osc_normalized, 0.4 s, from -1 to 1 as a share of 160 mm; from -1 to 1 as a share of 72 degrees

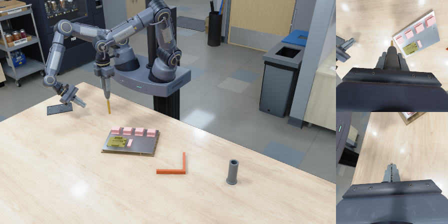R 470 -111 77, -41 62 -67, 91 22 -35, 2. L 482 118 269, 1 -1 -100, 16 99 -1, 31. Base. Camera 1390 1195 1007, -67 -51 -54, -60 80 -2

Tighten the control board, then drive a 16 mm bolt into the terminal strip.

[-0.034, 0.480, 0.106, 0.404, -0.021, 0.134, 1.00, -0.112, -0.479, 0.150, 0.004, 0.001, -0.012, 1.00, 0.000, 0.000, 0.000]
